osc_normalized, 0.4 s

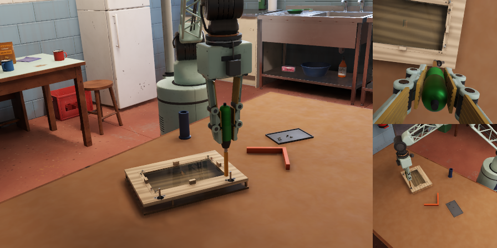R -163 -904 182, 1 2 -100, 100 6 1, 31. Base. Camera -535 -1809 574, 26 90 -35, 95 -30 -5

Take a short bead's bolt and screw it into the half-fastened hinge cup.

[0.068, 0.078, 0.087, 0.017, 0.004, 0.000, 0.77, 0.000, 0.000, 0.000]
